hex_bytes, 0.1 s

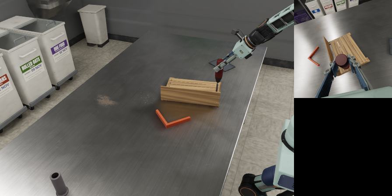R 324 651 1123, -58 76 29, 46 1 89, 36. Base. Camera 859, -4 59 80, 100 6 0

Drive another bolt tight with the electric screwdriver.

7FE801808800800800FFF800800800
